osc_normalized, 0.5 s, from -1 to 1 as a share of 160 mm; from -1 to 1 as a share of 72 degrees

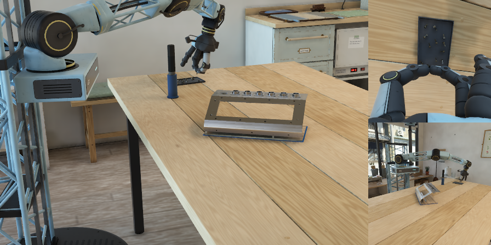R 558 729 45, -27 1 -96, -33 94 10, 0, tips 0 -12 157, 30 110 168, 0 9 160, -30 111 167. Camera 409 -1680 579, 3 95 -31, 100 -4 -3

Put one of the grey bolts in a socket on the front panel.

[0.225, -0.597, 0.260, 0.012, -0.011, -0.328, 1.00, 0.000, 0.000, 0.000, 0.000, 0.000, 0.000, 0.000, 0.000, 0.000, 0.000, 0.000, 0.000]
